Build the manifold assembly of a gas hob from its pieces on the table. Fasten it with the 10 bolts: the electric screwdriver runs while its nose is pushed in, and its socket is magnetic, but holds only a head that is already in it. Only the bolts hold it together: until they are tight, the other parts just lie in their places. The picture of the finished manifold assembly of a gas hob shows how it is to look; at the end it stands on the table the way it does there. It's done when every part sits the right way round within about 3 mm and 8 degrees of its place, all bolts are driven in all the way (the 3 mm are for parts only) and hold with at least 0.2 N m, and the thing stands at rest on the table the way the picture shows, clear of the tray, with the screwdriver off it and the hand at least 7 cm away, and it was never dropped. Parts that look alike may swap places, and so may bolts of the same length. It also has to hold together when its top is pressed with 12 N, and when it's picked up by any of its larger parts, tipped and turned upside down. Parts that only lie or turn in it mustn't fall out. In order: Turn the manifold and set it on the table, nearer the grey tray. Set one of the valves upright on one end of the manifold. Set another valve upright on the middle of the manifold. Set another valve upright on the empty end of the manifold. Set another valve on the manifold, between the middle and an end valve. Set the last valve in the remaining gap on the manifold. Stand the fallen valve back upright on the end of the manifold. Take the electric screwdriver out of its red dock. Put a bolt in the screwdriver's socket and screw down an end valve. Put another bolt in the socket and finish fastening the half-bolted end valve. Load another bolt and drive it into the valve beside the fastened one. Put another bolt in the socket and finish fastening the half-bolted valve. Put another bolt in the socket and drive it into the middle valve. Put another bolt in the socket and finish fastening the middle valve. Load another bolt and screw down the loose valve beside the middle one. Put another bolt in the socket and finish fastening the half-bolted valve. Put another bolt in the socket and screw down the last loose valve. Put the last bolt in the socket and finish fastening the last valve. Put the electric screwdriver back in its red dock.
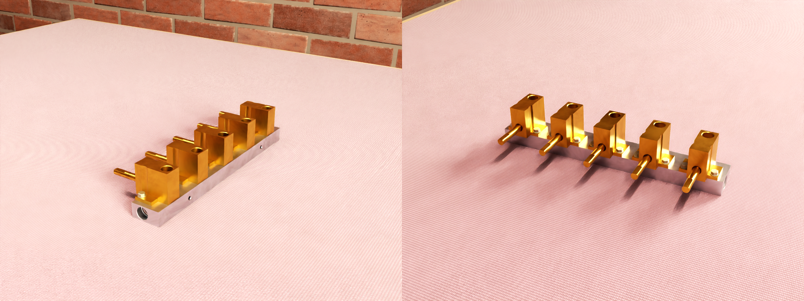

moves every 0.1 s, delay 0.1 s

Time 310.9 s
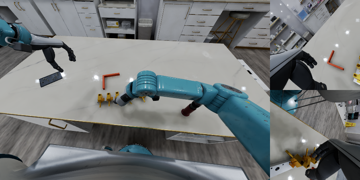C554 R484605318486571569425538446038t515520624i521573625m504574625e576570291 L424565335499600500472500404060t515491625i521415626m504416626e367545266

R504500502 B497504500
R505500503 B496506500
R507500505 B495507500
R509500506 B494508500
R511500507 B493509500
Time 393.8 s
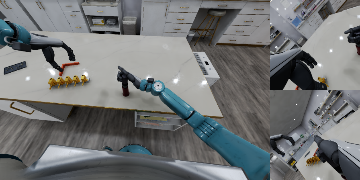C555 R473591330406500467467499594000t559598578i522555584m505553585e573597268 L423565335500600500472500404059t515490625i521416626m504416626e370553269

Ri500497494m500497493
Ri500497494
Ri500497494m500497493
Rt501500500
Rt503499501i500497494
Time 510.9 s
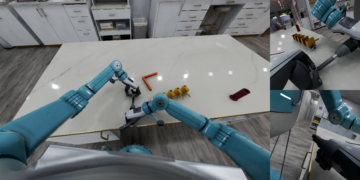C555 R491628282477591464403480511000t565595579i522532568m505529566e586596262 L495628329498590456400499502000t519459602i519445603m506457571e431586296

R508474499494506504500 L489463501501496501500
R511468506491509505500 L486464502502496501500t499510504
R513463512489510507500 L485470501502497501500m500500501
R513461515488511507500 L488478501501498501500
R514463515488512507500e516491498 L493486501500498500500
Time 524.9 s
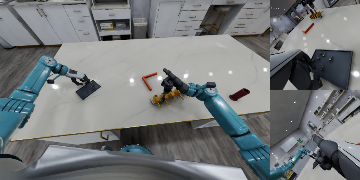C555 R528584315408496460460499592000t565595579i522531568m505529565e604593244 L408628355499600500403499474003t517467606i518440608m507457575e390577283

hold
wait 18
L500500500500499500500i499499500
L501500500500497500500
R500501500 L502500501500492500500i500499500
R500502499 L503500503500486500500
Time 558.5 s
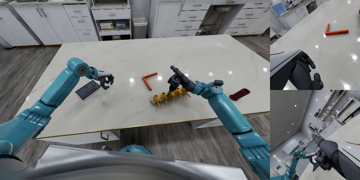C555 R536582319409493460460497592000t565596579i522532567m505529565e604593245 L457618342516596477466483407008t518470606i518436608m506457574e398589276

R499499500 L483503505501482504500
L484503505501482505500
L484503504501482505500
L484504503501482504500
L484505503501482504500
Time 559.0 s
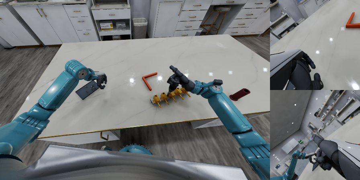C555 R535582319408493460460497592000t565596579i522532567m505529565e604592246 L448619345515598484500484401008t518470606i518436608m506457574e397591273

L483504504502482504500
L482504505501482504500
L482504505501482505500
L482505505501482505500
L483505505501482504500
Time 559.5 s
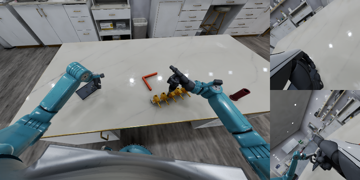C555 R535582319408493460460497592000t565596579i522532567m505529565e604592245 L438622348512599491533487406008t518470606i518436608m506457574e399592272

L484505505501482504500
L484505505501482505500
L483505505501482505500
L483505506501482504500
L483505506502483504500
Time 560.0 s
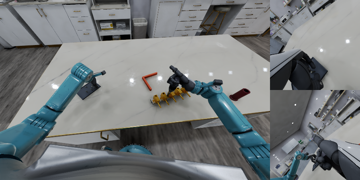C555 R535582319408493460460497592000t565596579i522532567m505529565e604592245 L429624351507600496563492422008t518470606i518436608m506457574e403594274

L483505505502482504500
L484505504501482504500
L484505505501482504500
L487504504501485504500
L490502503501489503500
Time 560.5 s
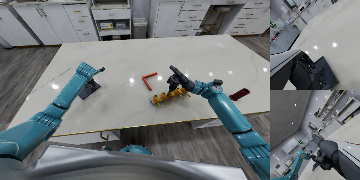C555 R535582319408493460460497592000t565596579i522532567m505529565e604592245 L421627354501600500584499446008t518470606i518436608m506457574e407595277

L495501502500494502500
hold
hold
hold
hold
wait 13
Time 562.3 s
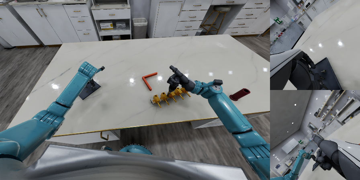C555 R535582319408493460460497592000t565596579i522532567m505529565e604593245 L419627354499600500587500450009t518470606i518435608m506457574e408595278

Lt500502500i500499499
hold
Li500499500
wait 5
R500500500 L500501501
R500501500 L501504502500501500500
R500503500 L502507504500502500500
R499504499 L503511506500503500500
R498504499 L504511507501503500500
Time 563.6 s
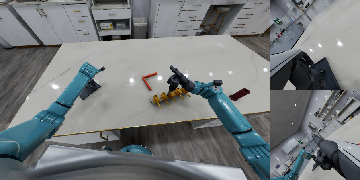C555 R535583319408493460460497592000t565596579i522532567m505529565e604593245 L420629356499600500586500449011t518471606i518435608m506457574e409595278

R499504500 L502510505
L500507502
R500504500 L500505500
R500505499
R500505499
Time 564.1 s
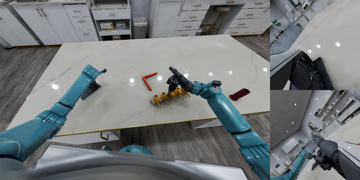C554 R535584319408495460460497592000t565596579i522532567m505529565e604593245 L421633357499600500585501447011t518471606i518435608m506457574e410596278

R499505499 L500501501
R499506500
R499507500
R499507500
R499508500 Li499499500
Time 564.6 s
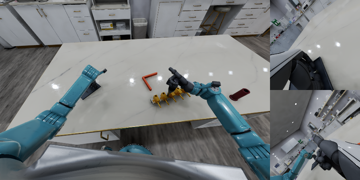C554 R535585319408496460460496592000t565595579i522532567m505529565e603593246 L421633357499600501585501447011t518471606i518435608m506457574e410596278

R500508500
R500508500
hold
hold
hold
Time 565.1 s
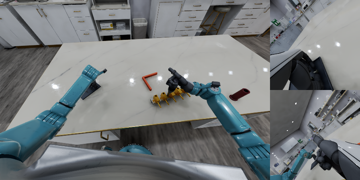C554 R535586318408497460460496592000t565595579i522532567m505529565e603593246 L421633358499600501585501447011t518471606i517434607m506457574e410596278

Lt499501500
R500507500 Li499500501
L500501500
L500502500
L501504500
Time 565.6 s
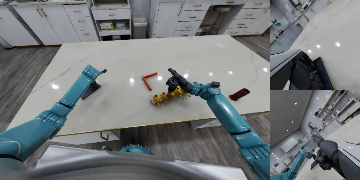C554 R535586318408497460460496592000t565595579i522532567m505529565e603593246 L421633357499600501585501447011t517472606i517435608m506457574e410596278

hold
L501504500t501495500i501504500
hold
L501505500t500497500i500501500
Li500501500
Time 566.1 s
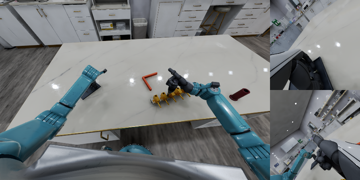C554 R535586318408496460460496592000t565595579i522532567m505529565e603593246 L421634358499600501585501447006t517468606i518438607m506457574e410596278

Lt500498499i500503499m500500497
Lt501496499i501504499
L500504500t501496499i501505499m500500497
Lt501497499m500500497
Rm500506492 Lt500497500i500503500m500500497
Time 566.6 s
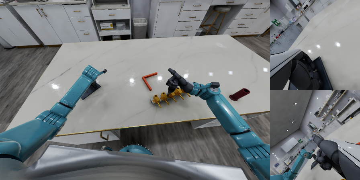C554 R535586318409496460460496592000t565595579i522532567m505529565e603593246 L421634358499600501585501447000t518464604i519442605m506457571e410596278

L500504500m500500497
Lt500498500i500502501m500500497
Lt500498500i500502501m500500497
L501505499t500498500i500502501m500500497
Lt500498500i500502501m500500497
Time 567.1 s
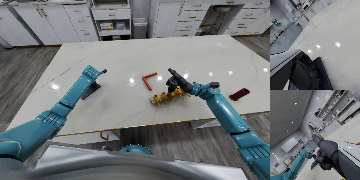C554 R535586318408496460460496592000t565595579i522532567m505529565e603593245 L420634358499600501585501447000t518461604i519445605m507456566e410596278

L501505499t500497499i500502500m500499498
Li500503500
L501505499m500499499
hold
hold
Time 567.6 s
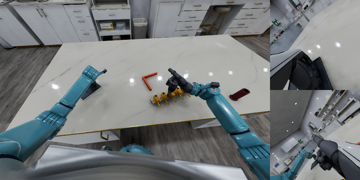C554 R535586318408496460460496592000t565595579i522532567m505529565e603594246 L420634358499600501585501447000t518461604i519446605m507455563e410596278

hold
hold
Le536520489
L501504499t501493497i501506498m500500501
L501503498t501489494i502510495
L500501500
